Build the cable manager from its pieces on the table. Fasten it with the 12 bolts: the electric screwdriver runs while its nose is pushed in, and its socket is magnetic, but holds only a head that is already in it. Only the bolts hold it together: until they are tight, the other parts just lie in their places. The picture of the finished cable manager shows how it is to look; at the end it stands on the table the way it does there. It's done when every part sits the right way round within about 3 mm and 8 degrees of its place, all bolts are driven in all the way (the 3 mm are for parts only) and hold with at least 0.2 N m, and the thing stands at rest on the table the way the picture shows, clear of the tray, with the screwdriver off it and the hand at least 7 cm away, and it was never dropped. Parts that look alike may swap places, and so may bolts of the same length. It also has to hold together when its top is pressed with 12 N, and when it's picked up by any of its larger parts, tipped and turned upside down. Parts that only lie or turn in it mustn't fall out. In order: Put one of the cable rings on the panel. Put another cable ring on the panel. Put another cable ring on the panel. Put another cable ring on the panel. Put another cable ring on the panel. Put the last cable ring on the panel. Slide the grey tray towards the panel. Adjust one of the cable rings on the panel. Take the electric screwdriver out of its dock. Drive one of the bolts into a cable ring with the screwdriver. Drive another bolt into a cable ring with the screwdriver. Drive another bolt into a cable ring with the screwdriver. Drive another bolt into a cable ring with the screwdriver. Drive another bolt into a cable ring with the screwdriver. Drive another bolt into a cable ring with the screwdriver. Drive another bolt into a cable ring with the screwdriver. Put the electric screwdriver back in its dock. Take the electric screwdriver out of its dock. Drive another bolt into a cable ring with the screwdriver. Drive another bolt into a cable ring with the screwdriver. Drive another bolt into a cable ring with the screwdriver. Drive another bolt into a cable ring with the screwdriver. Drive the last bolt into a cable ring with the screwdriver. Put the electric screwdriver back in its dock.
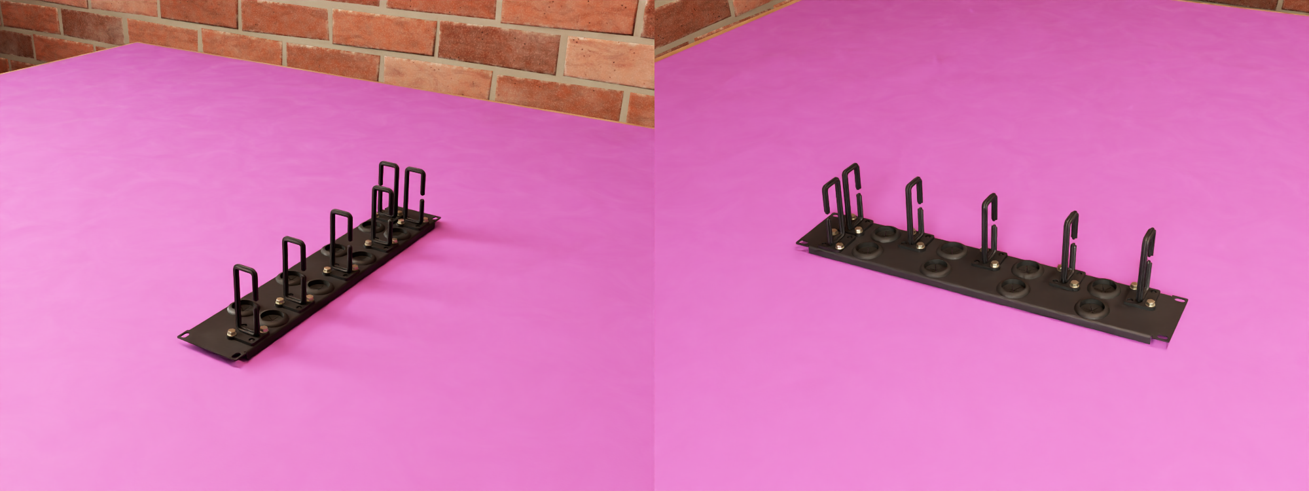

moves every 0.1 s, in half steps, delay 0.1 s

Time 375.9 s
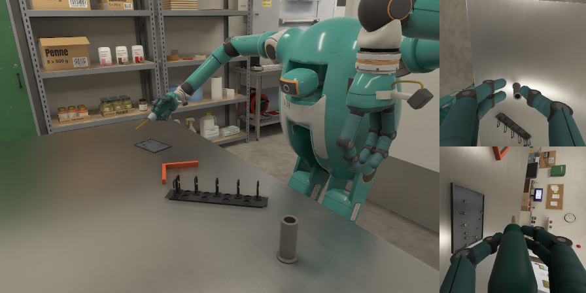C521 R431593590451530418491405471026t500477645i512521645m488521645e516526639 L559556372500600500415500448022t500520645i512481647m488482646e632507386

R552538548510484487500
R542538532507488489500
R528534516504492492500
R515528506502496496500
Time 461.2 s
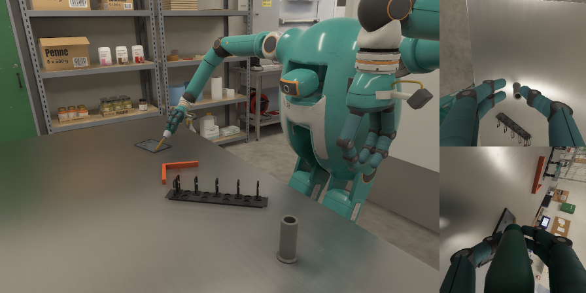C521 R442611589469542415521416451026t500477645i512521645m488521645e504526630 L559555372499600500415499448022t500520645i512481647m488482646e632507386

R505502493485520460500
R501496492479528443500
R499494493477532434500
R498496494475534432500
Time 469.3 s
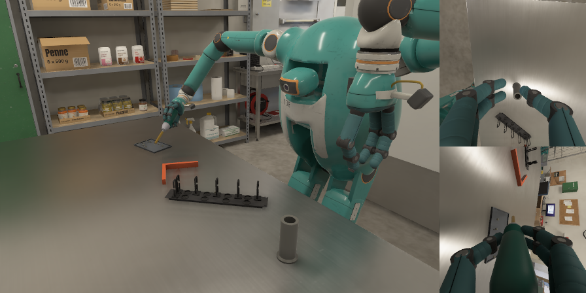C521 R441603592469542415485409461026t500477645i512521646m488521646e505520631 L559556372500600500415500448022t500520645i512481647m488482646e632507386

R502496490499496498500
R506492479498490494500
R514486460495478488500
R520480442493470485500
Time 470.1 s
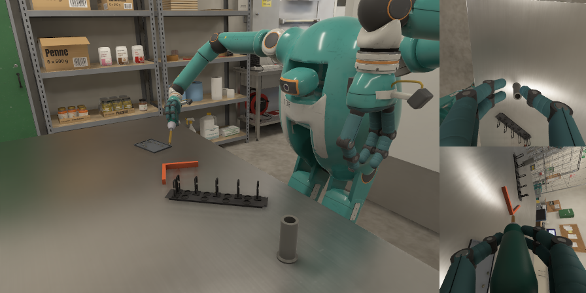C521 R449596573506538408484409461026t500477645i512521646m488521646e500521626 L559556372500600500415500448022t500520645i512481647m488482646e632507386

R545470416502456490500
R546466421502456493500
R544464422505456496500
R544466422507458499500
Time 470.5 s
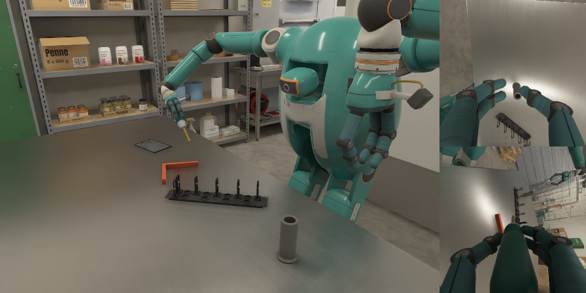C521 R461589553541539418494411455026t500478645i512521646m488521646e494521620 L559556372500600500415500448022t500520645i512481647m488482646e632507386

R547468422507458502500
R550472422508456506500
R550470422509456511500e468486459
R549470421511458514500
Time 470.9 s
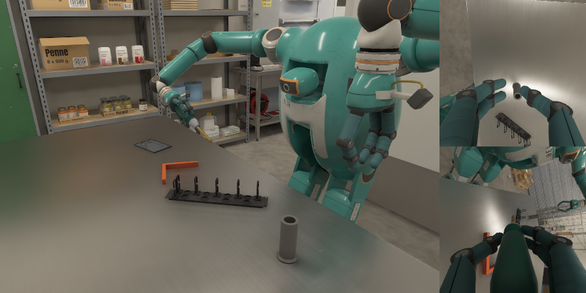C521 R472583537563546437513414450026t500478645i512521646m488521646e488519612 L559556372500600500415500448022t500520645i512481647m488482646e632507386

R549472421511460517500
R546472418509460521500
R547478415509460524500
R547480409510462528500
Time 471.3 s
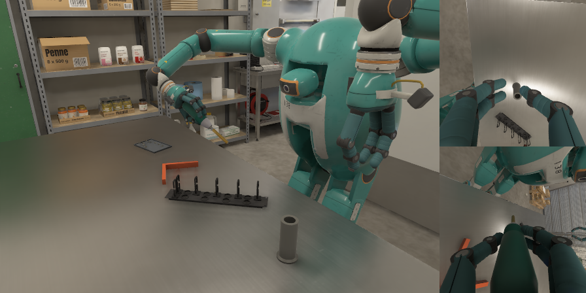C521 R482579522570558459537421451026t500478645i512521646m488521646e483517604 L559555372500600500415500448022t500520645i512481647m488482646e632507386

R544478409510464531500
R541478409510464534500
R537480410506464536500e477468400
R536480411503466539500
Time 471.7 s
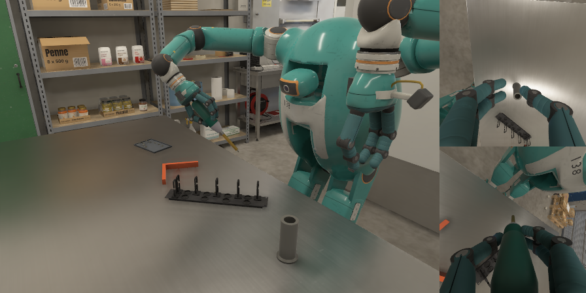C521 R491575503562576483567437460026t500478645i512521646m488521646e476514586 L559556372500600500415500448022t500520645i512481647m488482646e632507386

R534478410503468542500
R533476408500470541500
R535480407499470543500
R536486408497470544500
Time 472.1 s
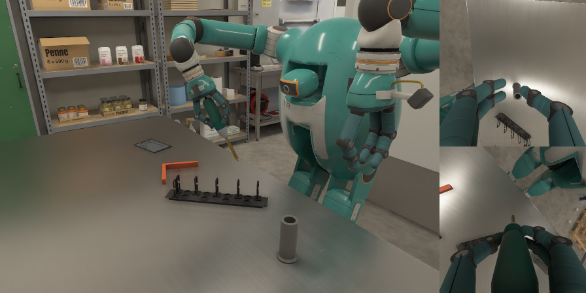C521 R498571484539592497590462479026t500478645i512521646m488521646e475506562 L559556372500600500415500448022t500520645i512481647m488482646e632507386

R532494416497472541500
R525504427496476537500t500526488m500480492
R520518445496482527500
R518532465497488518500
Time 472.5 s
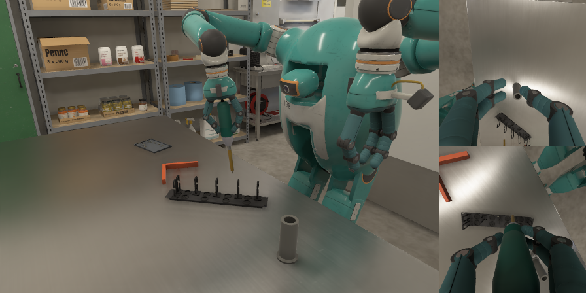C521 R503572466511599500599489498026t500478645i512521646m488522646e480500540 L559556372500600500415500448022t500520645i512481647m488482646e632507386

R512544483498494510500
R511548494
R507542499
R504530502
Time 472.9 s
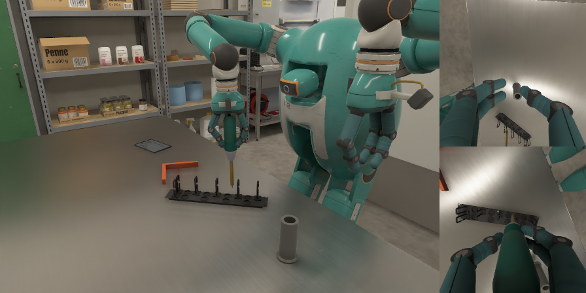C521 R506581463505600500600495502026t500478645i512521646m488522646e482503533 L559556372500600500415500448022t500520645i512481647m488482646e632507386

R504518502
R503508503
R501502502
hold
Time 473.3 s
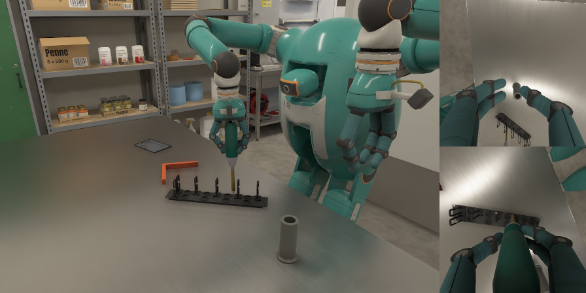C521 R507585463505600499600495502026t500478645i512521646m488522646e482506532 L559556372500600500415500448022t500520645i512481647m488482646e632507386

hold
hold
hold
hold
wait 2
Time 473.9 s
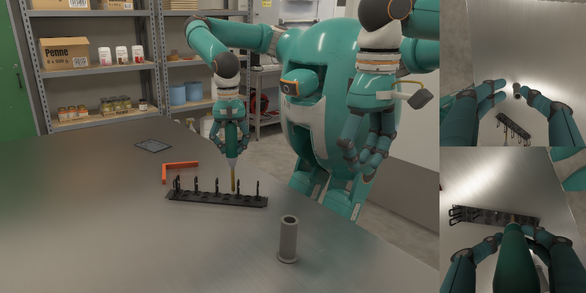C521 R507585463505600499600495502026t500478645i512521646m488522646e482506532 L559556372500600500415500448022t500520645i512481647m488482646e632507386

hold
hold
hold
hold
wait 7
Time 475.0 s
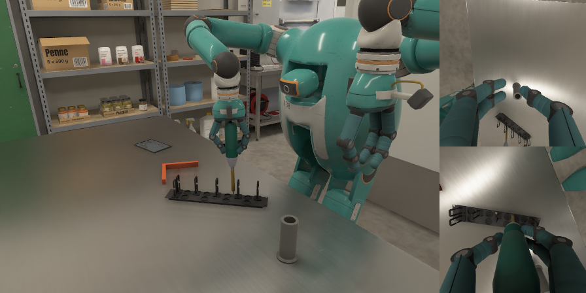C521 R507585463505600499600495502026t500478645i512521646m488522646e482506532 L559556372500600500415500448022t500520645i512481647m488482646e632507386

hold
hold
hold
hold
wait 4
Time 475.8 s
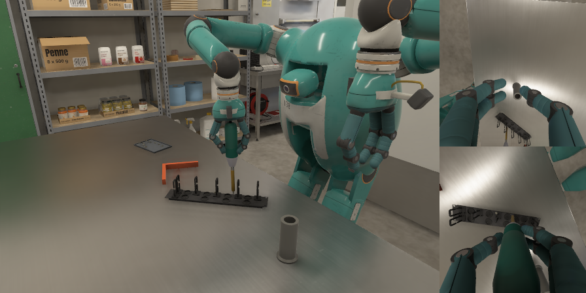C521 R507585463505600499600495502026t500478645i512521646m488522646e482506532 L559556372500600500415500448022t500520645i512481647m488482646e632507386

hold
hold
hold
hold
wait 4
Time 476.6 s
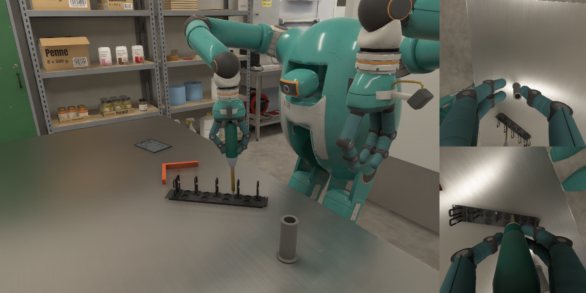C521 R507585463505600499600495502026t500478645i512521646m488522646e482506532 L559556372500600500415500448022t500520645i512481647m488482646e632507386

hold
hold
hold
hold
hold
Rm500479492
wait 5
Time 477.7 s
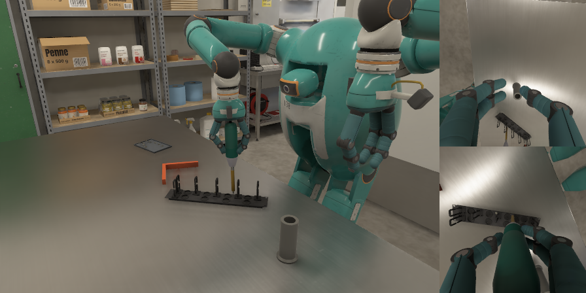C521 R507585463505600499600495502026t500478645i512521646m488522646e482506532 L559556372500600500415500448022t500520645i512481647m488482646e632507386

hold
hold
hold
hold
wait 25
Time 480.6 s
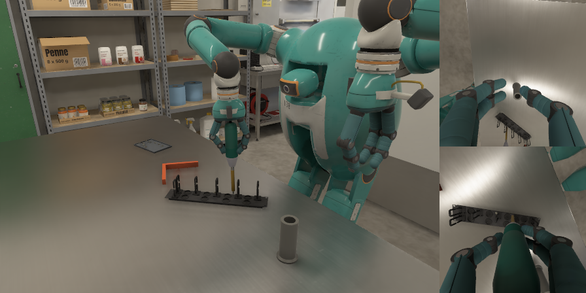C521 R507585463505600499600495502026t500478645i512521646m488522646e482506532 L559556372500600500415500448022t500520645i512481647m488482646e632507386

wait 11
Rt500525489
hold
hold
hold
hold
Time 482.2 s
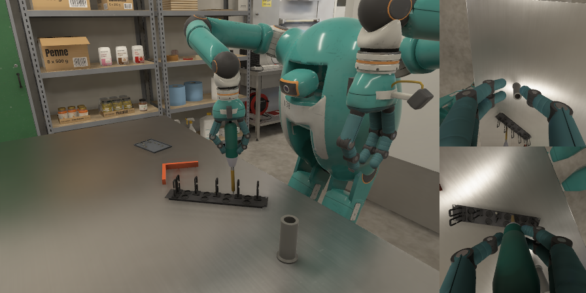C521 R507585463505600499600495502026t500478645i512521646m488522646e482506532 L559556372500600500415500448022t500520645i512481647m488482646e632507386

hold
hold
hold
hold
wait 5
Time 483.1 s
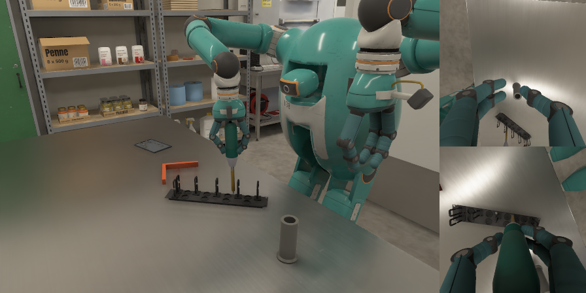C521 R507585463505600499600495502026t500478645i512521646m488522646e482506532 L559556372500600500415500448022t500520645i512481647m488482646e632507386

R504498499
R507498499
R508498501
R508498501
R504500499
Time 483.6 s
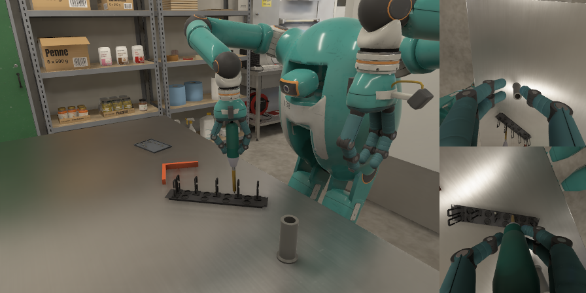C521 R508585463505600499600495502026t500478645i512521646m488522646e482506532 L559556372500600500415500448022t500520645i512481647m488482646e632507386

R502500499
R502500499
R502502499
hold
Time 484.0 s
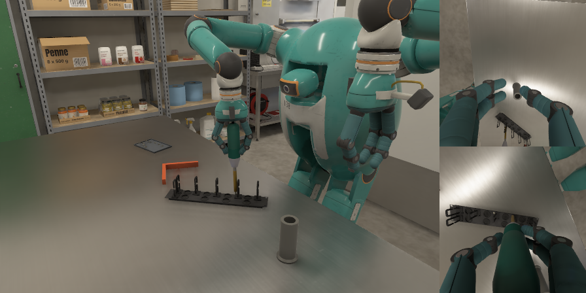C521 R508586463505600499600495502026t500478645i512521646m488522646e482506531 L559556372500600500415500448022t500520645i512481647m488482646e632507386

R500502500
hold
R501502502
hold
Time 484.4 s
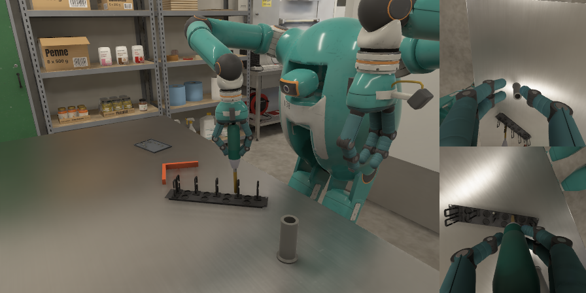C521 R508587463505600499600495502026t500478645i512521646m488522646e482506531 L559556372500600500415500448022t500520645i512481647m488482646e632507386

hold
R500496500
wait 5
Rm500479491
hold
hold
hold
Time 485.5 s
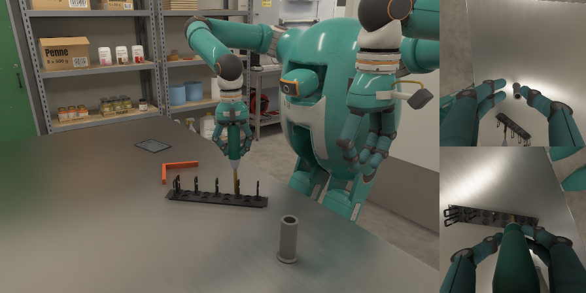C521 R509587463505600499600495502026t500478645i512521646m488522646e482506531 L559556372500600500415500448022t500520645i512481647m488482646e632507386

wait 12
R500498500
R500500500
R497502500
R497504500499500498500
hold
R501502502
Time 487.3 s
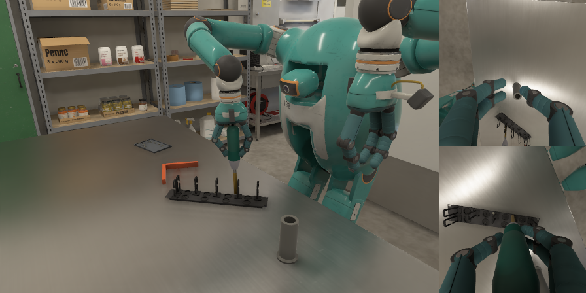C521 R508587463505600499600495502026t500478645i512521646m488522646e482507531 L559556372500600500415500448022t500520645i512481647m488482646e632507386

R501506502
R501508502
R500508500
hold
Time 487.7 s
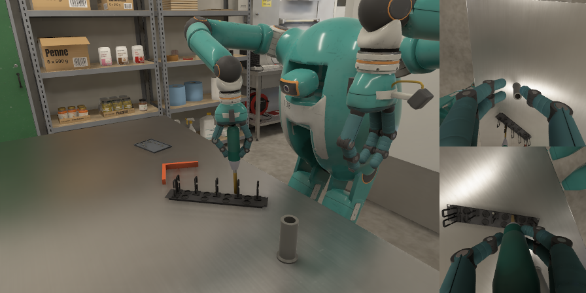C521 R508588463505600499600495502026t500478645i512521646m488522646e482507531 L559556372500600500415500448022t500520645i512481647m488482646e632507386

R501506502
R503508503
hold
hold
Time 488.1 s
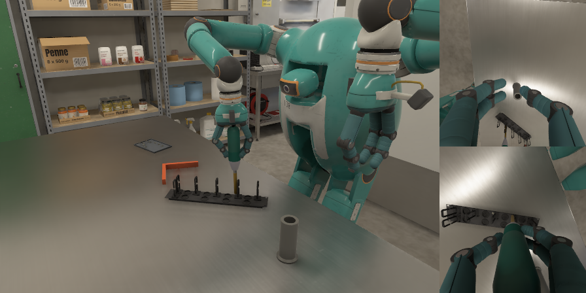C521 R508588463505600499600495502026t500478645i512521646m488522646e482508531 L559556372500600500415500448022t500520645i512481647m488482646e632507386

hold
hold
hold
hold
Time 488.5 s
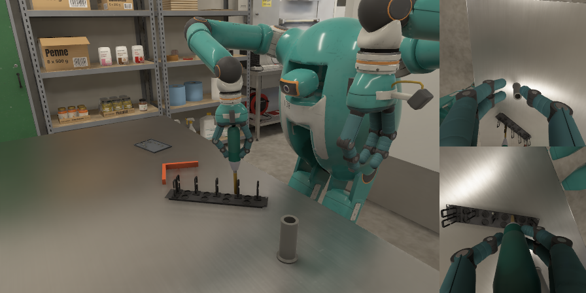C521 R508588463505600499600495502026t500478645i512521646m488522646e482508531 L559556372500600500415500448022t500520645i512481647m488482646e632507386

R501508502
hold
R498508501
R498508501
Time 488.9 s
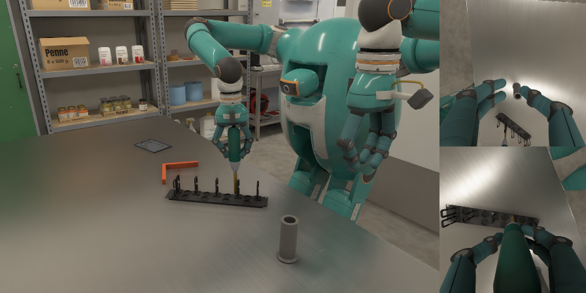C521 R509589463505600499600495502026t500478644i512521646m488522646e482508531 L559556372500600500415500448022t500520645i512481647m488482646e632507386

hold
hold
hold
hold
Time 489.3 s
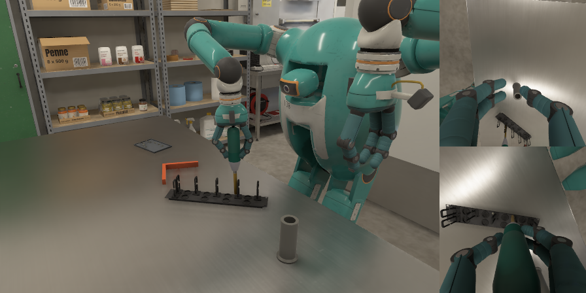C521 R508589463505600499600495502026t500478645i512521646m488522646e482508531 L559556372500600500415500448022t500520645i512481647m488482646e632507386

hold
R500508503
hold
hold
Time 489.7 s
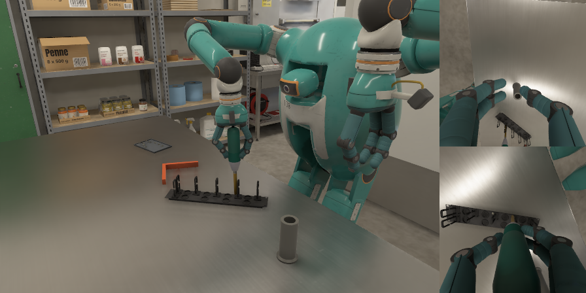C521 R508589463505600499600495502026t500478645i512521646m488522646e482508531 L559556372500600500415500448022t500520645i512481647m488482646e632507386

R498508501
hold
hold
R501510502e503498497
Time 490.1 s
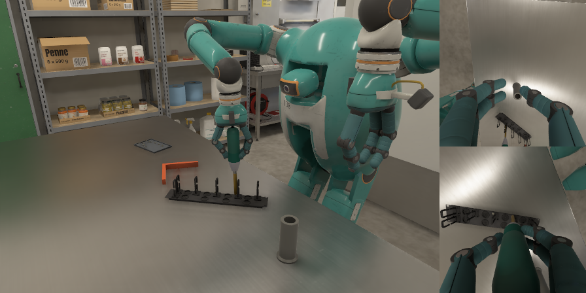C521 R508589463505600499600495502026t500478645i512521646m488522646e482508531 L559556372500600500415500448022t500520645i512481647m488482646e632507386

hold
hold
R501510502
hold
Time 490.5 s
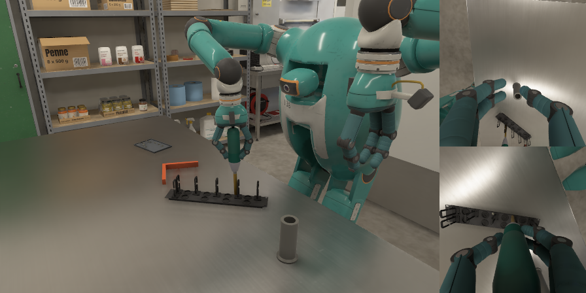C521 R508589463505600499600495502026t500478644i512521646m488522646e482507531 L559556372500600500415500448022t500520645i512481647m488482646e632507386

hold
R501510502
hold
R500508500
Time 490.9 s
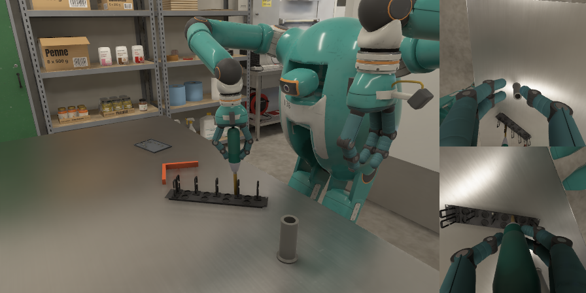C521 R509589463505600498600495502026t500478644i512521646m488522646e482507531 L559556372500600500415500448022t500520645i512481647m488482646e632507386

hold
hold
R500508503500500500500
hold
